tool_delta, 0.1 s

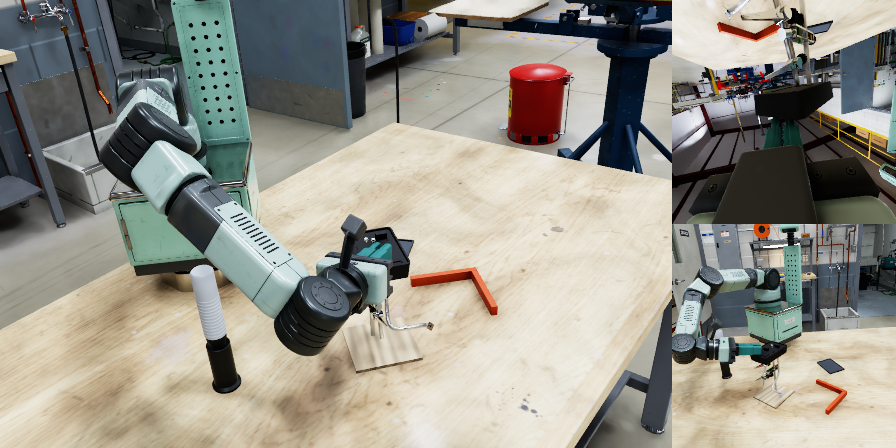R 24 507 803, 41 20 89, -91 3 41, 6. Camera 727, -4 49 87, 100 9 0

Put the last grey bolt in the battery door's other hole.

R500500500500500500515
